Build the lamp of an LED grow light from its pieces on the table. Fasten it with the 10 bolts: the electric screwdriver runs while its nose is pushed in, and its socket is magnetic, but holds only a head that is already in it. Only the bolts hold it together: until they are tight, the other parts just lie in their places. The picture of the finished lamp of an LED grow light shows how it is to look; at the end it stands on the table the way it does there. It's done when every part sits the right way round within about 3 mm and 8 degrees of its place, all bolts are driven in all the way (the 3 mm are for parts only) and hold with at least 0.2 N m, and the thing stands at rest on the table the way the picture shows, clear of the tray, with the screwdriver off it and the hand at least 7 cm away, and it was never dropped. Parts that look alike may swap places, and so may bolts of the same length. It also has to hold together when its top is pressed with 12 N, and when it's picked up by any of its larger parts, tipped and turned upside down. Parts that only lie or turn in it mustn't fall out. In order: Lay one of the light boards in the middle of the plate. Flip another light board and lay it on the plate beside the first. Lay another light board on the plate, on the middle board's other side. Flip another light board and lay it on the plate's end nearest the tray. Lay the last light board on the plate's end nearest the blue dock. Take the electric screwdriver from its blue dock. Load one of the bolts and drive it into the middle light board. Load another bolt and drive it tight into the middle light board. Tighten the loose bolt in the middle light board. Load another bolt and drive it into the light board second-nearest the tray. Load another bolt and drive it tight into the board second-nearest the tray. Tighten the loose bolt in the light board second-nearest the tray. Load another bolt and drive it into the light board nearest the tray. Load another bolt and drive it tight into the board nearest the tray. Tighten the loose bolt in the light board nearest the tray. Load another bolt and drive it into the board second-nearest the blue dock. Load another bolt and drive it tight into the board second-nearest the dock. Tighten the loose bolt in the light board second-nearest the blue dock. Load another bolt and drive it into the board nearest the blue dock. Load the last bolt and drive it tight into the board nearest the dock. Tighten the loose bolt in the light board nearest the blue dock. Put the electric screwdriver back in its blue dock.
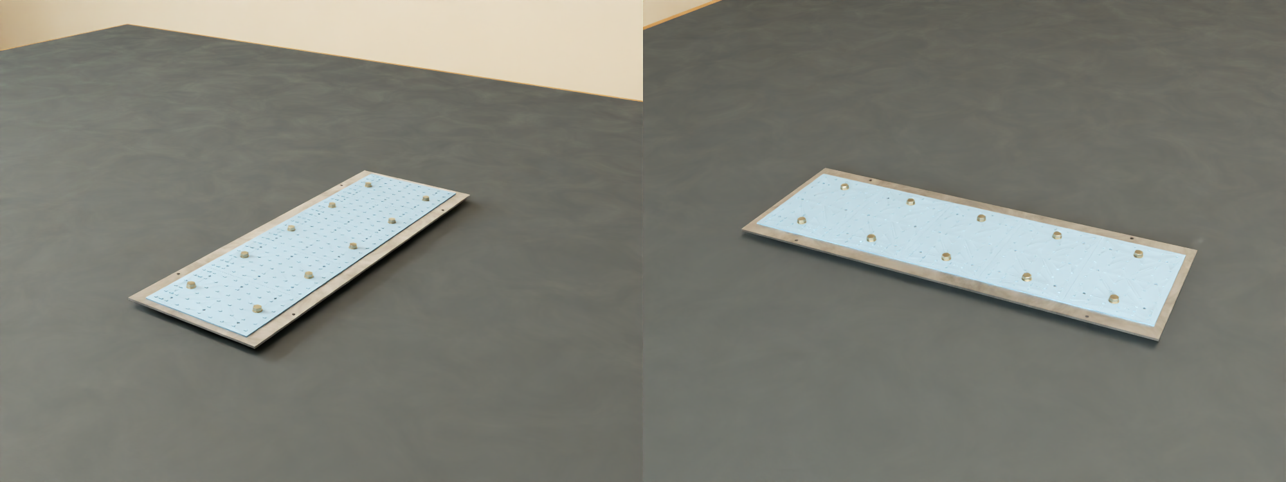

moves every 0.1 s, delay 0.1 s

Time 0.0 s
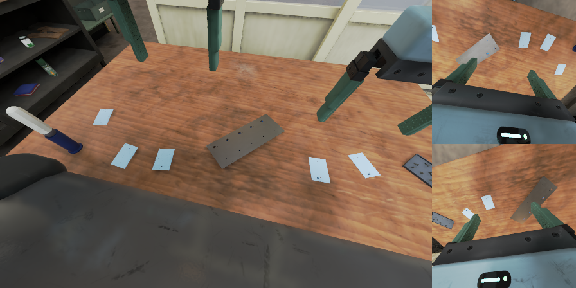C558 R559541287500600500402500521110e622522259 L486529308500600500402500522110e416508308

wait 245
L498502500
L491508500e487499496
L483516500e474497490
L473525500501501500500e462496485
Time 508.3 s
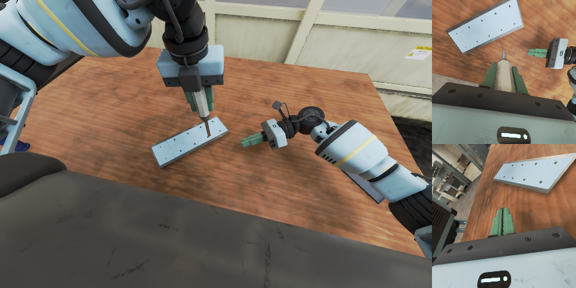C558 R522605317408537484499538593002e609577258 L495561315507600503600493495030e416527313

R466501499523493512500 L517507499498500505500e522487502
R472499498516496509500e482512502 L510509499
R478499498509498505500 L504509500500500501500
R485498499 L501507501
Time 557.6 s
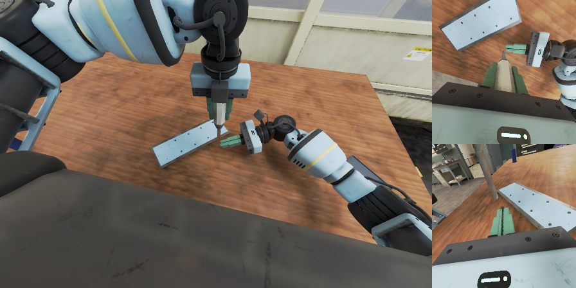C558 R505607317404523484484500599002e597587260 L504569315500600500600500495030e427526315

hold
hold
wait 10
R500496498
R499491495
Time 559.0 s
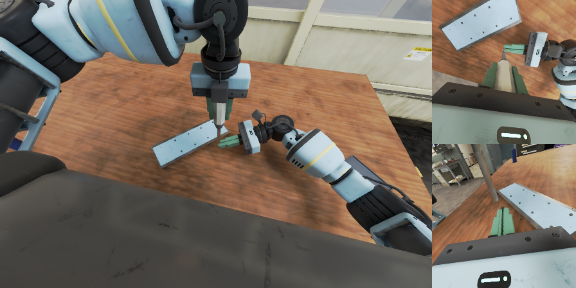C558 R504607317404524484484500599002e597587260 L503569315500600500600500495030e427526315

R500489494
R500492495
hold
hold
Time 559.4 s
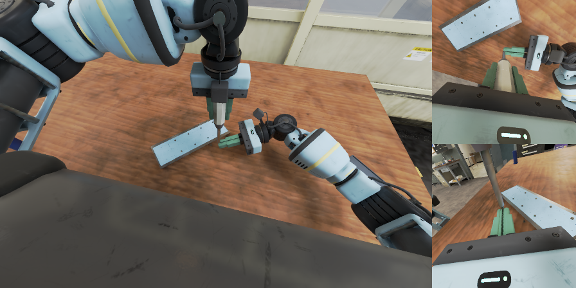C558 R504603314404524484484500599002e599587259 L503569315500600500600500495030e427526315

hold
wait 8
R500499500
R500495500
R500490500
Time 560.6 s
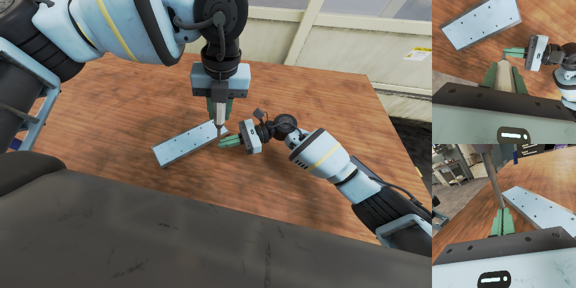C558 R503603314404524484484500599002e599587259 L503569315500600500600500495030e427526315

R500490500
hold
hold
hold
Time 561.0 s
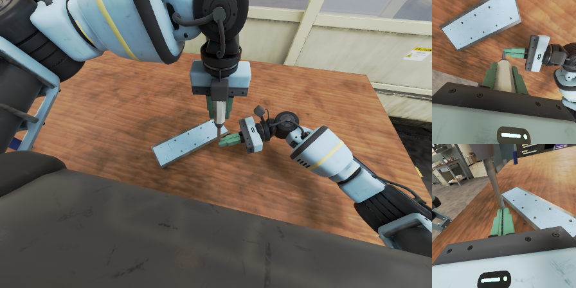C558 R504601314404525484484500599001e600585260 L504568315500600500600500495030e427525315

hold
hold
hold
hold
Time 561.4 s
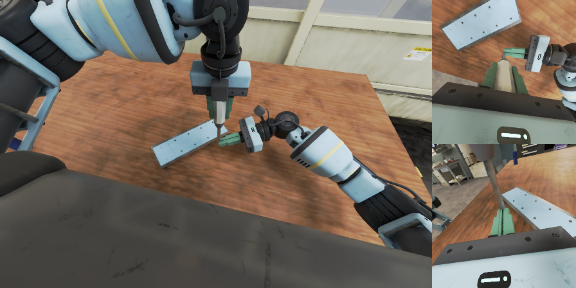C558 R504601315404524484484500599001e600585260 L504568315500600500600500495030e427525315

hold
hold
hold
hold
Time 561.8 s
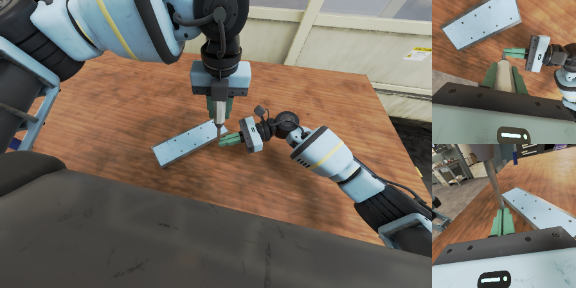C558 R504601315404524484484500599002e600585260 L503568315499600500600501495030e427525315

hold
hold
hold
hold
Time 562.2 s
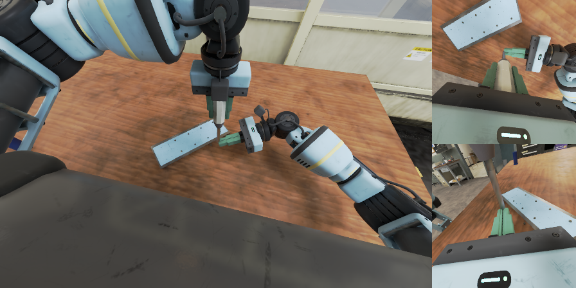C558 R504601315404524484484500599000e600585260 L503568315499600500600501495029e427525315

hold
hold
hold
hold
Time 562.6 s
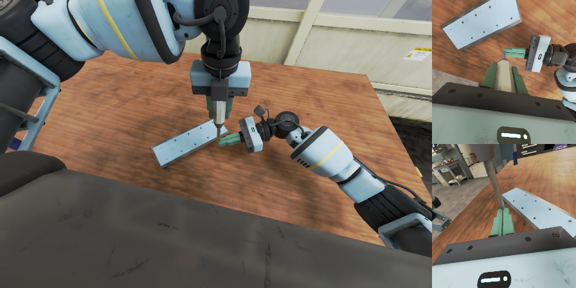C558 R504601315404524484484500599000e600585260 L503568315499600500600501495030e427525315

hold
hold
hold
hold
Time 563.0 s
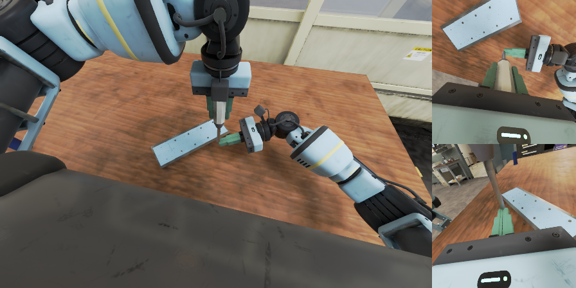C558 R504601315404524484484500599000e600585260 L503568315499600499600501495030e427525315

hold
hold
hold
hold
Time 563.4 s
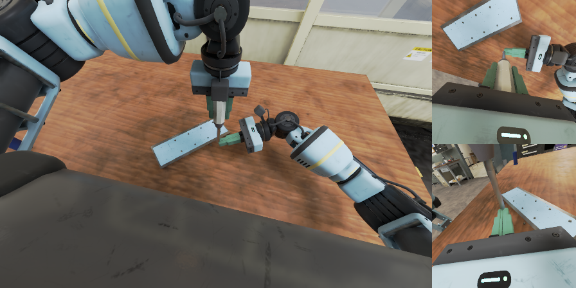C558 R504600315404524484484500599000e600585260 L503568315499600500600501495030e427525315

hold
hold
L501502500501500499500
hold
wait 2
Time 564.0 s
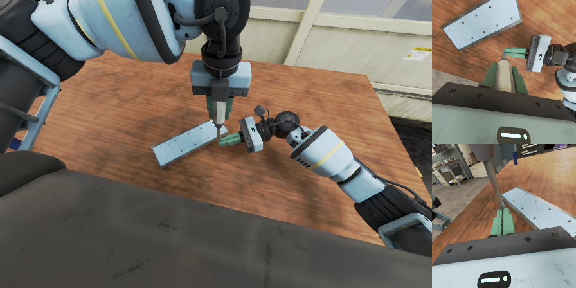C558 R504600315404524484484500599002e600585260 L503568315499600500600501495030e428525315

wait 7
R499498499
R499497499
hold
hold
hold
